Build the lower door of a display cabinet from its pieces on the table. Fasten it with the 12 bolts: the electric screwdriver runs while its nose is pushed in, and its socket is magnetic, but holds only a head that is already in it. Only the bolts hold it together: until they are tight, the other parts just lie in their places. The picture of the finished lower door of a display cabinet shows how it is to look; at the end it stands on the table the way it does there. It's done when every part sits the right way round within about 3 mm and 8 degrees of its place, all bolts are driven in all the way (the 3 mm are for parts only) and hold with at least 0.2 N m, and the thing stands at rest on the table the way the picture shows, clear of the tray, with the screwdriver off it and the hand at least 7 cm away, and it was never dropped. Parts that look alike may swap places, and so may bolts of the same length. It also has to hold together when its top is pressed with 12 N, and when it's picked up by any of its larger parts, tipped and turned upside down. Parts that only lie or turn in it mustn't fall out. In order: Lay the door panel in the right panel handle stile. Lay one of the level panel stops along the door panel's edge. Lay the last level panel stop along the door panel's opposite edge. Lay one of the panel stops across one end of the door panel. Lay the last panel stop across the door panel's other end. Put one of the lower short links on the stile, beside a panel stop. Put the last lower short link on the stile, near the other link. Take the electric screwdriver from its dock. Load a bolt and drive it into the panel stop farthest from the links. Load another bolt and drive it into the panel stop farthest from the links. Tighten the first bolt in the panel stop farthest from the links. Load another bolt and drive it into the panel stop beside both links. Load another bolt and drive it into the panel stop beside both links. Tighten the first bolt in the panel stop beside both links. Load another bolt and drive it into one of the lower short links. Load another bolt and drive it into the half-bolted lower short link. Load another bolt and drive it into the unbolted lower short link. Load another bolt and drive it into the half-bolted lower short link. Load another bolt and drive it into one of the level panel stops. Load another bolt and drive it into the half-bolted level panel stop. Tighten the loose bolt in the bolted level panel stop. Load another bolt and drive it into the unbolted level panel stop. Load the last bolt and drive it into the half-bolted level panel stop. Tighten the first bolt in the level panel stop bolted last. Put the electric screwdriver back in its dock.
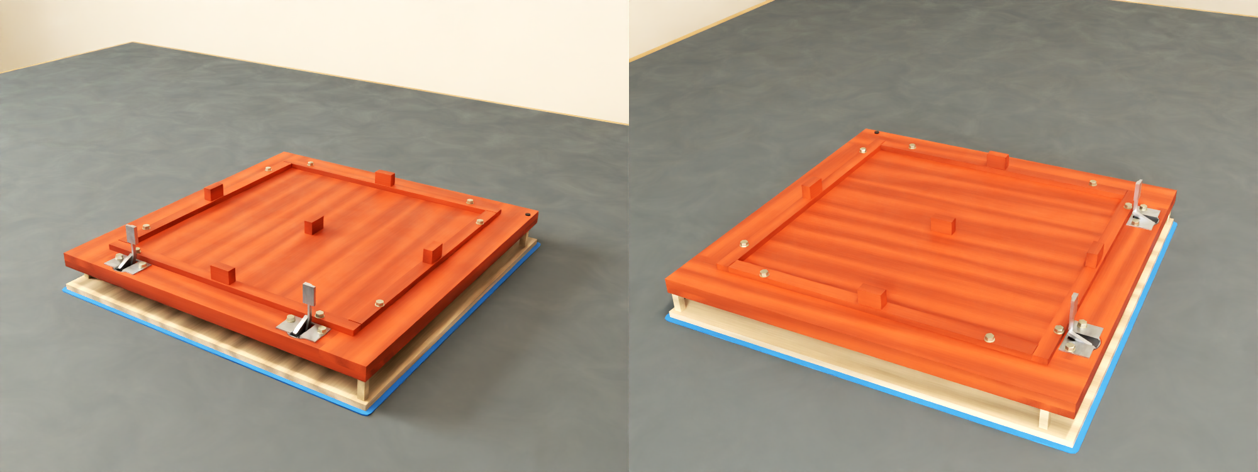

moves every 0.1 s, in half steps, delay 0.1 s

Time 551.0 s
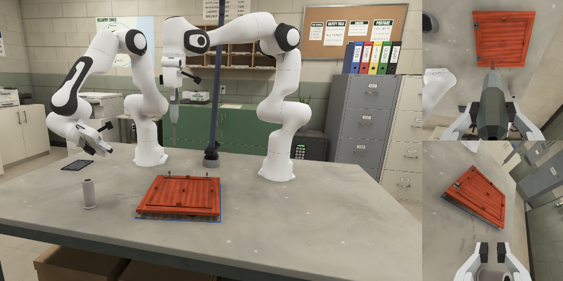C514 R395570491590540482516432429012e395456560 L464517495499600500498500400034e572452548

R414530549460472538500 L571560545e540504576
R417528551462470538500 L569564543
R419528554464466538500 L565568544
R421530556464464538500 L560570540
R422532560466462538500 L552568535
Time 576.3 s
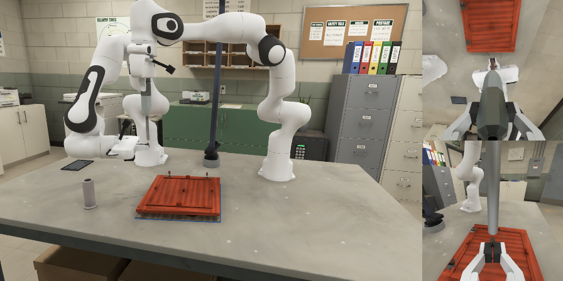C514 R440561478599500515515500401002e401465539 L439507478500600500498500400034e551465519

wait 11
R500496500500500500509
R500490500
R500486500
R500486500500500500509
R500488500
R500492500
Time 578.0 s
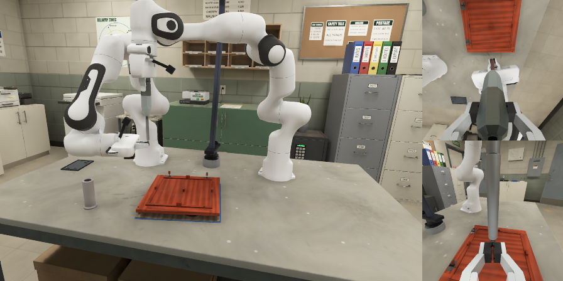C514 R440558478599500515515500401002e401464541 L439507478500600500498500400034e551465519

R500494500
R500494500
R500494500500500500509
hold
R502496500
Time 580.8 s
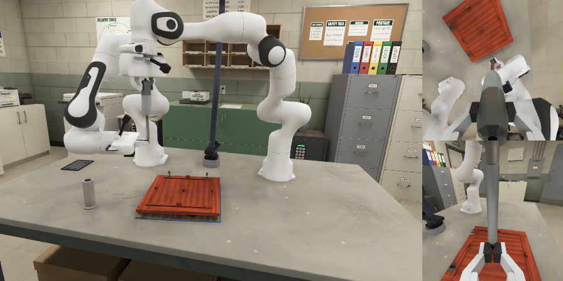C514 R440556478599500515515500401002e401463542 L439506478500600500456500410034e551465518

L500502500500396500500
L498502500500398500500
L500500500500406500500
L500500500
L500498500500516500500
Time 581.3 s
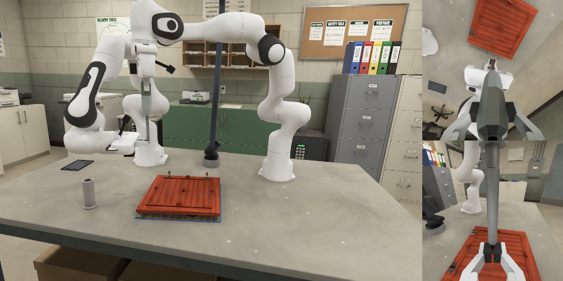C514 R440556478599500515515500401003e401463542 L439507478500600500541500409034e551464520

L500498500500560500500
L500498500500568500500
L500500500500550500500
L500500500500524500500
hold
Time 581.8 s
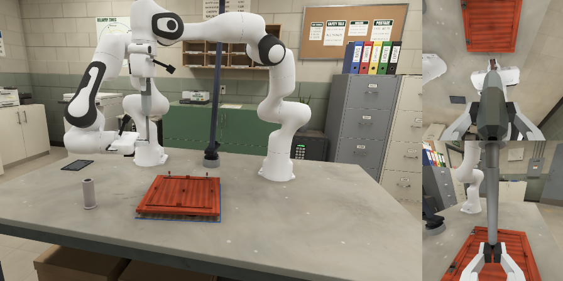C514 R440556478599500515515500401003e401463542 L439507478500600500498500400034e551465519

L500498500
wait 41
R500500500500500500515
R500500500500500500507
hold
hold
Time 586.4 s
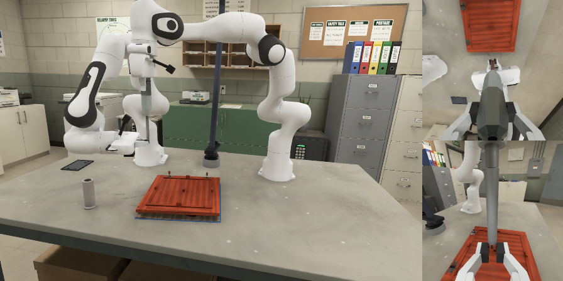C514 R440556478599500515515500401017e401463542 L439507478500600500498500400034e551465519

hold
hold
R498502500
R492502499
R482506500498500500500
R466510499492500503500 L500496500
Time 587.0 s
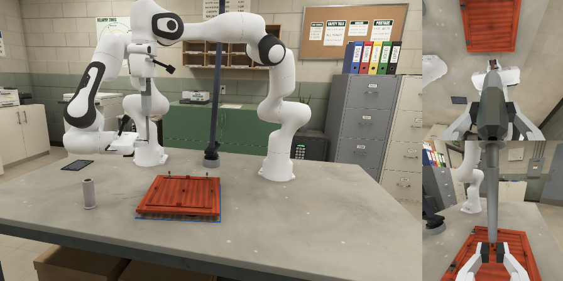C514 R439557478599500515515500401009e401463542 L439507478500600500498500400034e551465519

R448516501482498506505 L502494504
R430520507471498511500 L505492510
R419526514459496516500 L510496521
R409528519450494519497 L518506536
R406530525446490521500 L523520552
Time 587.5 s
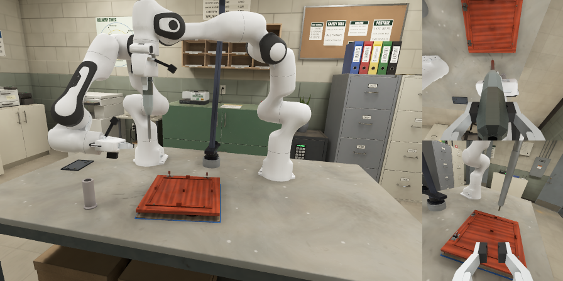C514 R422562480598513516518476405014e397463542 L440506481499600500498500400034e553463521

R405532534444486524500 L528538563
R407532537444484524500 L531552567
R410532543446482523500 L531560565
R412534549448478523500 L530566561
R415534551448476523500 L528570558
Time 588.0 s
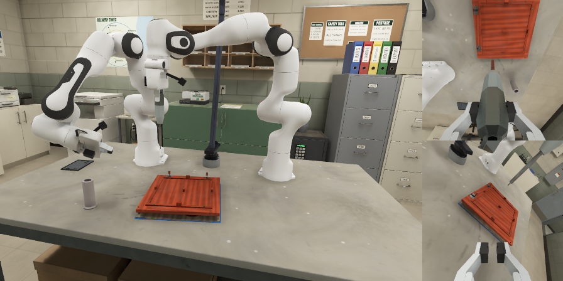C514 R397570489591540515538438432011e393461548 L448520497499600500498500400034e561456533

R415534555450474523500 L525572554
R417532558450472525500 L523576552
R420532562452468525500 L521576546
R424532564454466527500 L516574539
R424532568458464526500 L513564529
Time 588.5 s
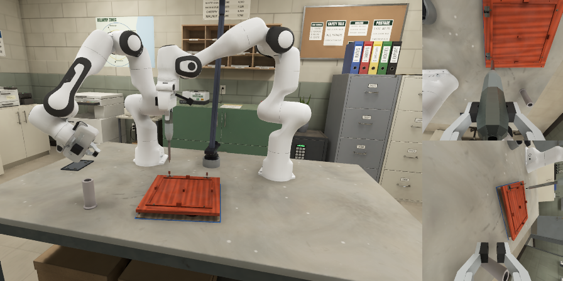C514 R375579504577563512564426478011e392458556 L454540511499600500498500400034e565454541

R427530570458462526500 L508552519
R429532571460460526500 L503536510
R433534573464458526500 L500522504
R435534575467456527500 L500510500
R435536577469454527500 L500502500
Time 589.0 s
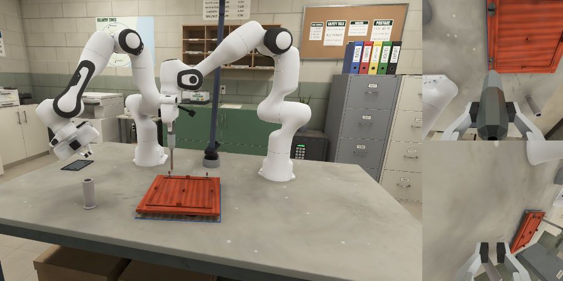C514 R356588523556582509577444530011e391455565 L455551514500600500498500400034e563455539

R437536577471452529500
R441536578473452529500
R446534580477450528500
R448536584479450528500
R450536587483450530500
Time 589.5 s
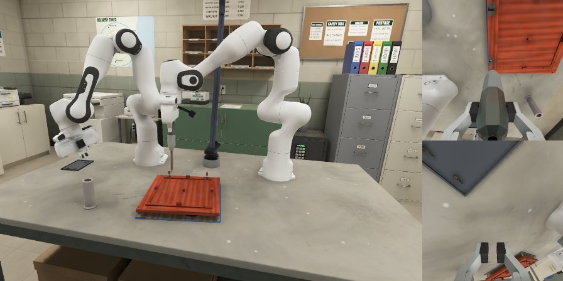C514 R340597544531595505563476574011e390455571 L455552514500600500498500400034e563455539

R453536591485448530500
R458536585487450529500
R466534578491456527500e457516492
R476530565496464522500
R484522546498474516500
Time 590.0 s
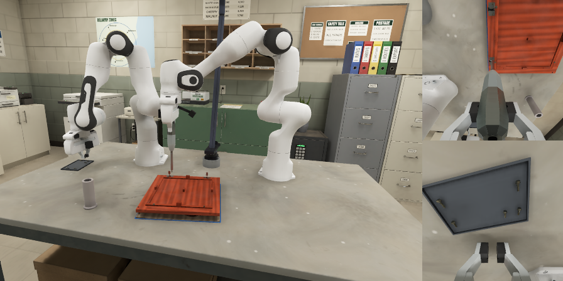C514 R329605565506600500527499596011e382457570 L455552514499600500498500400034e563455539

R491514529501486510500
hold
R500504504500500502500
hold
hold
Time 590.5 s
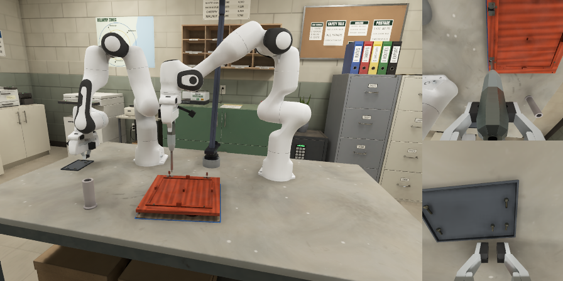C514 R327608571500600499518501598011e377459571 L455552514500600500498500400034e563455539

hold
hold
hold
hold
hold
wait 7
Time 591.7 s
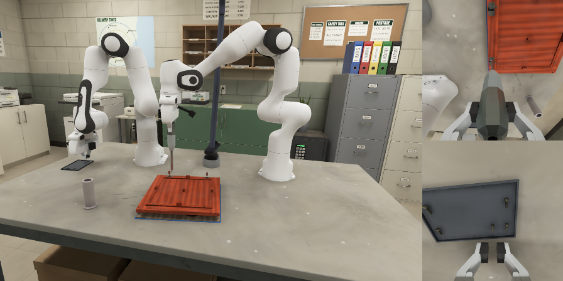C514 R327608571500600499518501598011e376459571 L455552514500600500498500400034e563455539

L500500500
L500504500
L502508500
L502514500
L502518500
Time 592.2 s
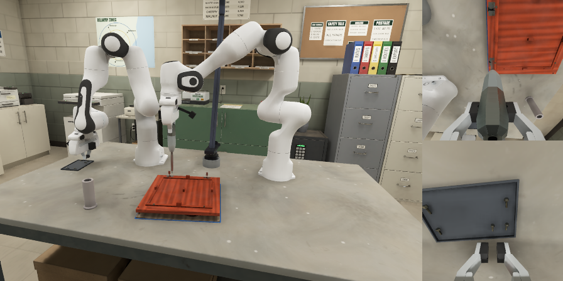C514 R327608571500600499518501598011e376459571 L455553514500600500498500400034e563455538

L502520500
L502516500
L502512500
L500506500
L500504500
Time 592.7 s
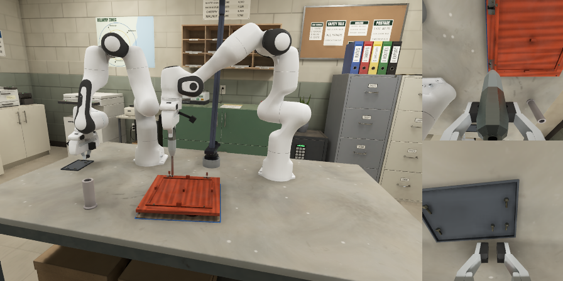C514 R327608571500600499518501598011e376459571 L456558514500600500498500400034e562456536

hold
hold
L498498500
hold
hold
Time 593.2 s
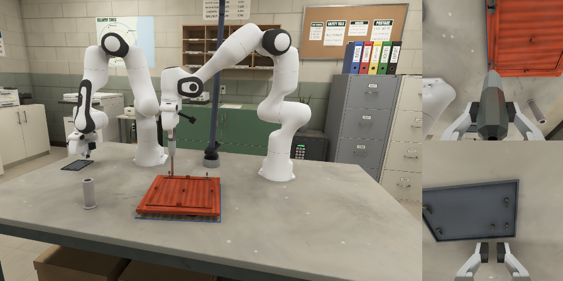C514 R327608571500600499518501598011e376459571 L456559514500600500498500400034e561456536

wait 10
L502500500
L502504500
L500506500
L500508500
L500510500
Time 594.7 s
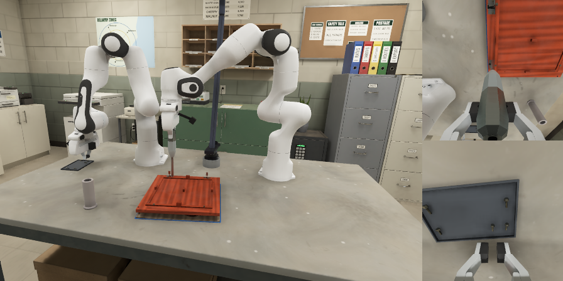C514 R327608571500600499518501598011e376459571 L456559514500600500498500400034e561456536

L500510500
L500510500
hold
L502508500
hold
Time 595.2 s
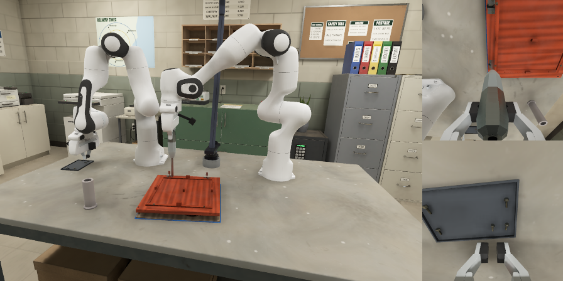C514 R327608571500600499518501598011e376459571 L456560514500600500498500400034e560456535

hold
hold
hold
hold
hold
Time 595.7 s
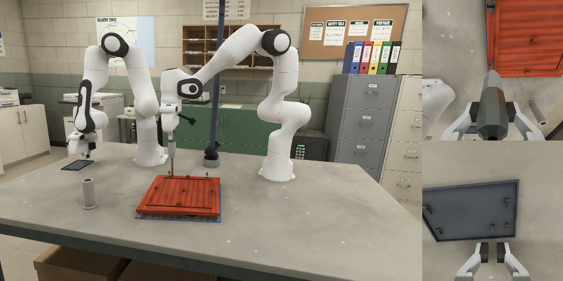C514 R327608571500600499518501598011e376459571 L456560514500600500498500400034e561456535

hold
hold
hold
hold
hold
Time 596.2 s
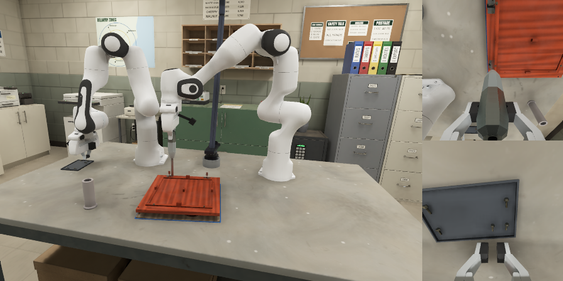C514 R327608571500600499518501598011e376459571 L456560514500600500498500400034e561456535

hold
hold
hold
hold
hold
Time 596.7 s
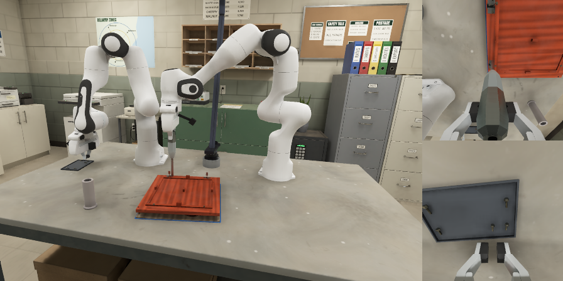C514 R327608571500600499518501598011e376459571 L456560514500600500498500400034e560456535

hold
hold
hold
hold
hold
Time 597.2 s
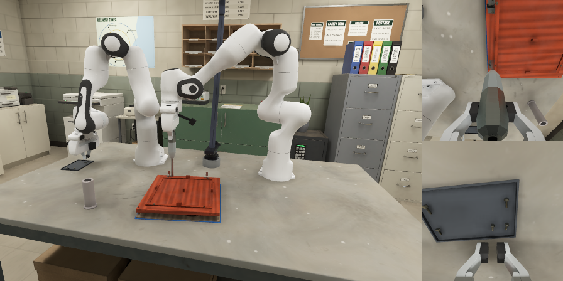C514 R327608571500600499518501598011e376459571 L456560514500600500498500400034e560456535

hold
hold
hold
hold
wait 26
R500508500502498500500 L500508500
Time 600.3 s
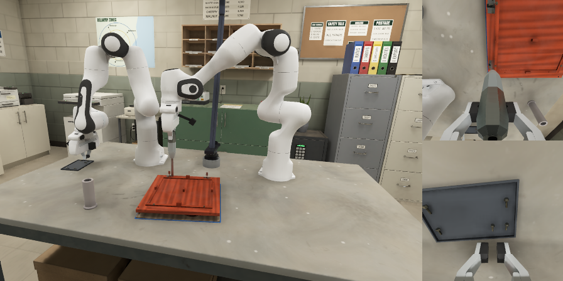C514 R327608571500600499518501598011e376459571 L456560514500600500498500400034e560456535

R500516500 L500510500
R500524498500496500500
R498526498 L502508502
R500526500500498500500
R500520500
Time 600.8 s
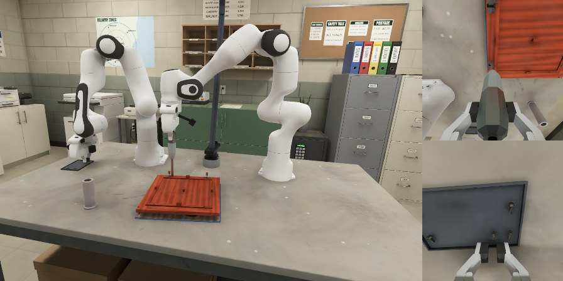C514 R327613570500600500515500599011e371462570 L456561514500600500498500400034e560456534

R500510500
R500506500 L502508500
hold
hold
L502508500
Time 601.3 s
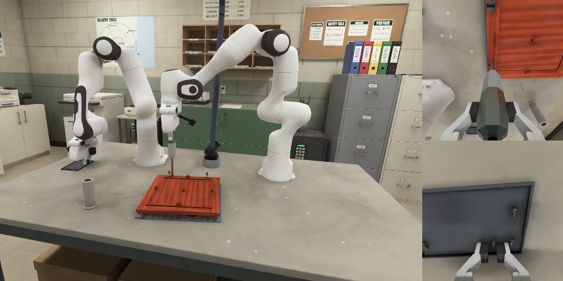C514 R327615570500600500515500599011e367464571 L456561514500600500498500400034e560456534

hold
hold
hold
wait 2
L500510500
hold
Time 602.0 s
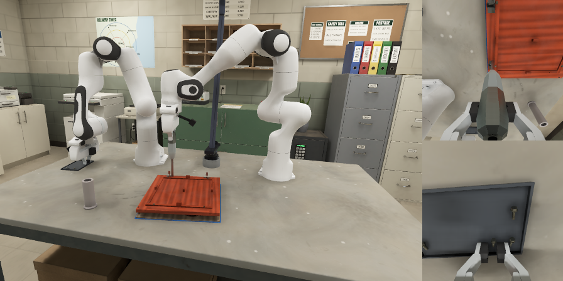C514 R327615570500600500515500599011e367464571 L456561514500600500498500400034e560456534

L502508500
hold
hold
hold
hold
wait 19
